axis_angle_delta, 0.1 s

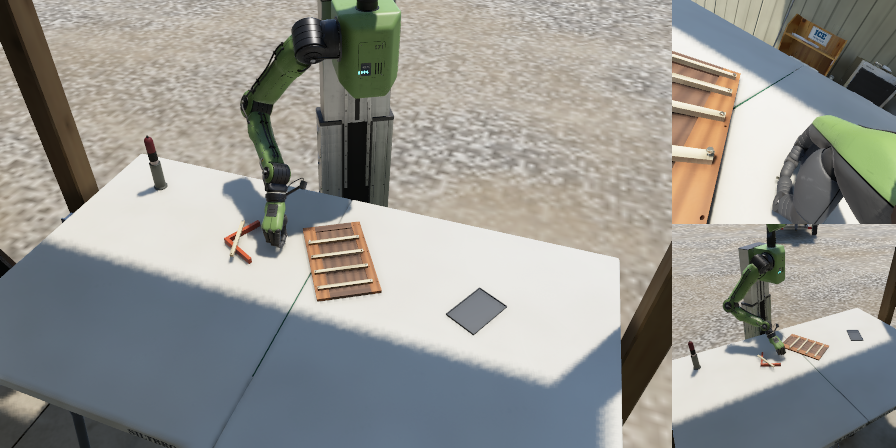R 325 -310 6, 12 11 -99, 91 -41 7, 0, tips 18 40 106, 20 52 108, 6 43 69, -10 41 61. Base. Camera 1632 -344 1197, -75 12 -65, 16 99 -1

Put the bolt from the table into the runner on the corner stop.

position: 0.0 -0.1 1.1; rotation: -0.87 -0.30 -0.38 0.1; gripper: 0.0; thumb: 0.0 0.2 -0.1; index: 0.0 -0.2 -0.1; middle: 0.0 0.0 -0.1; ring: 0.0 0.0 -0.1
base: 0.0 0.0 0.0
